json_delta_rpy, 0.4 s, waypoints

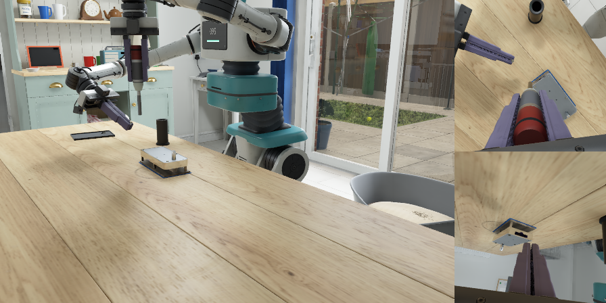R 468 46 854, -46 72 -52, -84 -55 -3, 2. L 448 128 1007, 0 0 -100, -92 39 0, 31. Base. Camera 763 1348 1112, -43 -87 -26, -90 44 0

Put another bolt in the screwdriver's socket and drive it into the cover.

{"right": {"position": {"x": -15.4, "y": 45.6, "z": 2.0}, "rotation": {"roll": 7.2, "pitch": 6.4, "yaw": -2.5}, "grip": 0.00}, "left": {"position": {"x": 2.7, "y": -17.0, "z": -16.0}, "rotation": {"roll": 0.0, "pitch": -0.1, "yaw": 0.2}, "grip": 0.00}}
